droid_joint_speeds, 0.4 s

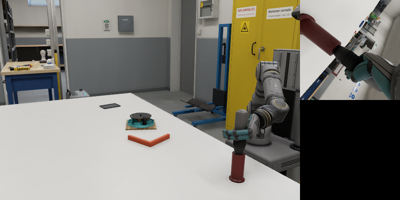R joints -50 27 -2 86 -102 42 32, 568 333 149, 84 -51 -19, 52 86 1, 0, tips 14 38 101, 17 42 103, 4 32 101. Torso joints 310. Base. Camera 1121 935 448, -43 -87 -23, -90 44 -1

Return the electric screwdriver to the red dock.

[0.00, 0.01, 0.00, 0.00, 0.00, 0.00, 0.00, 1.00, 0.000, 0.000, 0.000, 0.000, 0.000, 0.000, 0.000, 0.000, 0.000, 0.000, 0.000, 0.000, 0.000]
